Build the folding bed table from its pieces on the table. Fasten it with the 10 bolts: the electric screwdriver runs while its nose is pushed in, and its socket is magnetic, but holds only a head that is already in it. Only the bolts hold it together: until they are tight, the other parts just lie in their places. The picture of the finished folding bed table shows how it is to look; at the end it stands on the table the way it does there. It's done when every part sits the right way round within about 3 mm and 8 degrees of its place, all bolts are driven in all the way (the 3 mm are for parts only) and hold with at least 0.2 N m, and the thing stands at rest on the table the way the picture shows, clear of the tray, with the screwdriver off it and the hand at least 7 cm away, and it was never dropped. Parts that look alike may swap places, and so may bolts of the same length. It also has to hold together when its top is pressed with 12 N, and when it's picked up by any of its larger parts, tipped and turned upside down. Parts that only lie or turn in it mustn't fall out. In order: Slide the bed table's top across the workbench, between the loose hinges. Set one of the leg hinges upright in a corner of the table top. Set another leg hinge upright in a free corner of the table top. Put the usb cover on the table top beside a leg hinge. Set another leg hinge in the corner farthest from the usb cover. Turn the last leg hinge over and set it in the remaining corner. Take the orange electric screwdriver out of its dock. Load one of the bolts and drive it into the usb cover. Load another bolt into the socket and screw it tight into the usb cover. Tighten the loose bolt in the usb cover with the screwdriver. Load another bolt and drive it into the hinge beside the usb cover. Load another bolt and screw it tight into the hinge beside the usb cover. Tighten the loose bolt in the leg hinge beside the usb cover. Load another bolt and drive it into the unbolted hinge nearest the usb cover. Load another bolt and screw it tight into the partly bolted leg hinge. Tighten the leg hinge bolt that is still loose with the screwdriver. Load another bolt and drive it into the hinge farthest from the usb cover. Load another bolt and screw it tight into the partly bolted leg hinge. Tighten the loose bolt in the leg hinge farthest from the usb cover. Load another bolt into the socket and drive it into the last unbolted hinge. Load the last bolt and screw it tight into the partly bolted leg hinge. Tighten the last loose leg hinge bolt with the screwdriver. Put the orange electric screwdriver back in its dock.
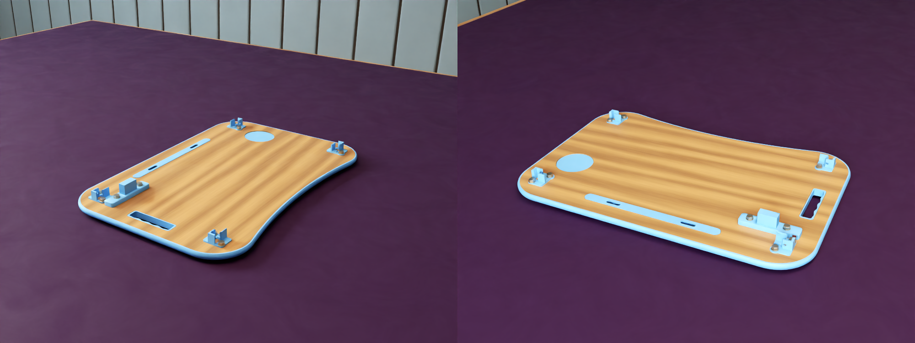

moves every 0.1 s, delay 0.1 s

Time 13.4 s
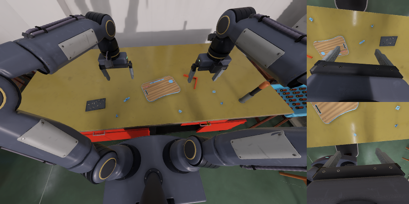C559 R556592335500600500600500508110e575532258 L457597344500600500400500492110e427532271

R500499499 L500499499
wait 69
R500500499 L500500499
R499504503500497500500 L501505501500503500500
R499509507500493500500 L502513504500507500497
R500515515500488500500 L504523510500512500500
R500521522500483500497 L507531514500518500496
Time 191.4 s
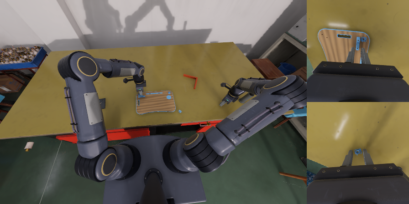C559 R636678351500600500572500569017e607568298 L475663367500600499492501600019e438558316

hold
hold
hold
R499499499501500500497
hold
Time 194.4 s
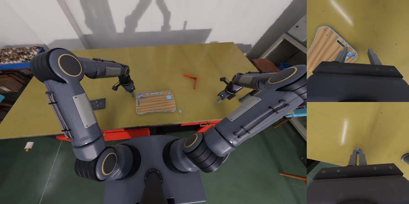C559 R618667349500600501594500535007e595553296 L451659362501600500420501559064e430549305

R451499493499534500500 L464494492500466500500
R452499495500534500500 L466494492500467500508
R450499495500534501500 L466494491500466500500
R450498493500534501500 L466494491500466500507
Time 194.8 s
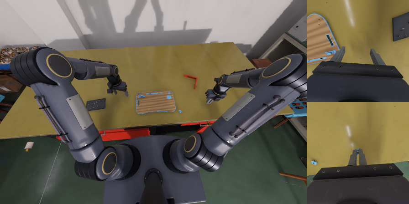C559 R597666347500600500599500485007e585547298 L436657359501600500401501511080e427546300

R450498492500534500500e477490502 L466495492500466500500
R451498492500533500500 L466495493499466500508
R450500492500534500500 L465494493499466500500
R450500493500534500500 L466494492500467501507
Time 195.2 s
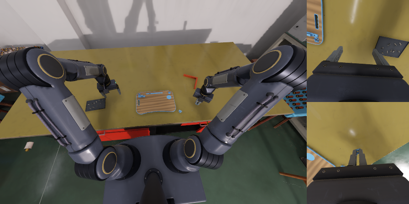C559 R576666344500600500579500438007e574542299 L421654356501600500409501459095e425544297

R451500494500534500500 L465494492500466501500
R452500494500534501500 L465494491500465500508
R452500494500534501500 L465494491500466500500
R455500494500532500500 L466495491500466500500
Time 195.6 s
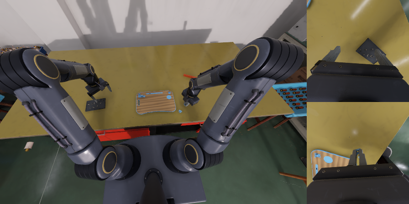C559 R554666342500600500538500408007e559540302 L406652353501600500442500419110e423543295

R461500495500527500500 L466495492500466500500
R468500496500522500500 L468495493500468501500
R478500497500515501500 L472496493500472501500
R488499499500509501500 L478497494500478500500
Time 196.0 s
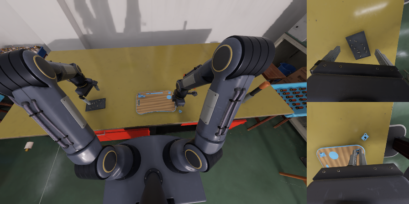C559 R539666340500600500501500400007e548539303 L392650350500600500487500401110e422544295

R495499499 L485497495500484500500
L492497497500492500500
R501500499501500500500
L500499499500499501500
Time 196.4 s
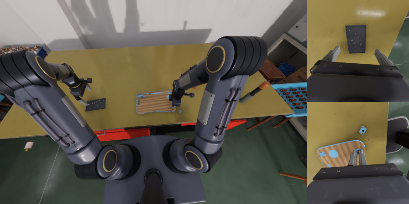C559 R536666340500600500496500400007e546539303 L385649349501600500508500400110e421545295

hold
hold
hold
hold
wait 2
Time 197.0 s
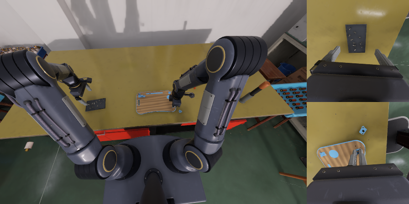C559 R536666340500600501496501400007e546539303 L385649349500600500508500400110e421545295

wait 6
R500503499
R500510499
R501516498
R501519498
R501516498
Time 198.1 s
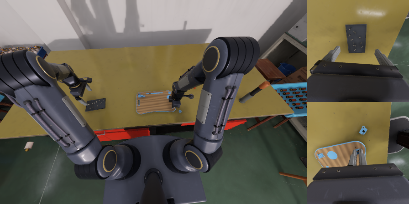C559 R536672340500600501496501400007e544543308 L385649349500600500508500400110e421545295

R500510499
R500505499
hold
hold
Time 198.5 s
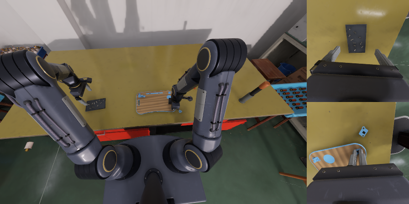C559 R536675340500600501496501400007e544544310 L385649349500600500508500400110e421545296

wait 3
R501501500
R501500500
R502500500
hold
R501500499
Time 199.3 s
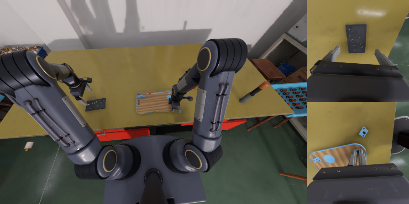C559 R537675340500600501496501400007e544544310 L385649349500600500508500400110e421545295

hold
hold
R500500499500500500512
hold
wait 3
